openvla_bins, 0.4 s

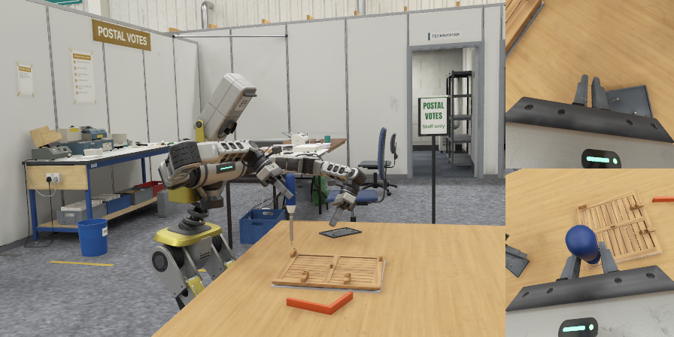R 127 85 1775, 70 70 -15, -32 13 -94, 33. L 311 212 2058, -47 86 -20, -15 14 98, 9. Base. Camera 529, -4 -99 -12

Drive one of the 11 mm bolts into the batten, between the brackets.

128 128 128 128 128 128 55 140 128 161 145 163 85 22 128 128 128
